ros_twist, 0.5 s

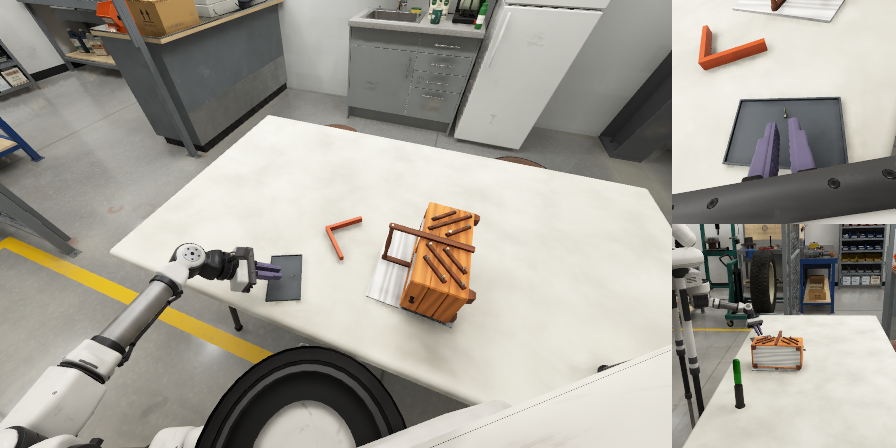R 639 40 40, 1 -79 -62, -100 -1 0, 12. Base. Head -16 49. Camera 245 -21 667, 63 -18 -76, -27 -96 0

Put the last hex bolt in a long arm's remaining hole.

twist: {linear: {x: -0.002, y: -0.052, z: -0.028}, angular: {x: 0.00, y: 0.00, z: 0.04}}
gripper: {position: 0.012}
cmd_vel: {linear: {x: 0.000, y: 0.000}, angular: {z: 0.000}}
head: {pan: 0.00, tilt: 0.00}
